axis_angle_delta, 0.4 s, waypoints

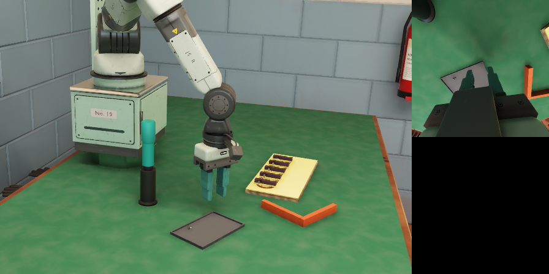R 352 -304 62, -2 2 -100, 64 77 0, 33. Camera 577 -1385 552, -21 93 -31, 97 24 4

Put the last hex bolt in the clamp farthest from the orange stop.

position: -2.2 -8.1 -2.0; rotation: -0.09 -0.10 0.99 11.5; gripper: 3.0
